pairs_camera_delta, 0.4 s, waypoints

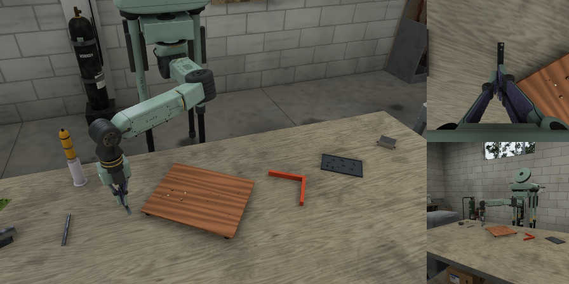R -290 179 991, 1 82 58, 84 -32 44, 0. Base. Camera 779, -1 -81 -58

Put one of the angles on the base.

position x=+108 y=-31 z=+28 rotation rx=+0.5 ry=-20.6 rz=-14.8 grip=-1 | base forward=+0 left=+0 turn_left=+0.0
